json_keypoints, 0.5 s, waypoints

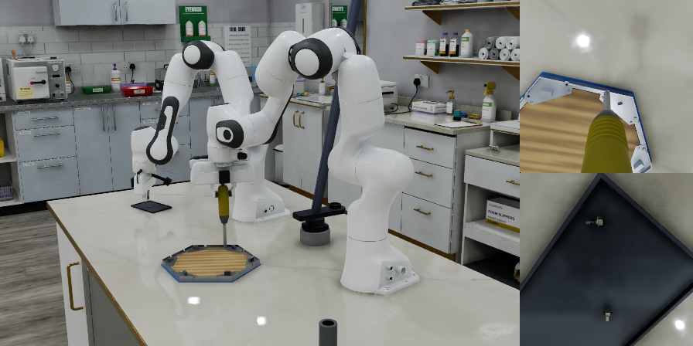R 372 -673 46, 0 0 -100, 54 84 0, 9. L 296 -78 193, -1 -2 -100, -96 29 0, 34. Camera 1062 1658 707, -45 -86 -23, -89 46 -2
{"right": {"points": [372.0, -673.5, 165.8, 364.0, -685.6, 45.8, 379.6, -661.2, 45.8]}, "left": {"points": [296.9, -75.6, 312.8, 270.3, -70.2, 192.9, 321.7, -85.7, 192.8]}}

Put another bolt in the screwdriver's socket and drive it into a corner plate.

{"right": {"points": [372.1, -673.7, 165.7, 363.9, -685.9, 45.7, 379.7, -661.0, 45.7]}, "left": {"points": [295.5, -74.6, 316.6, 273.1, -69.7, 196.5, 318.1, -83.5, 196.8]}}
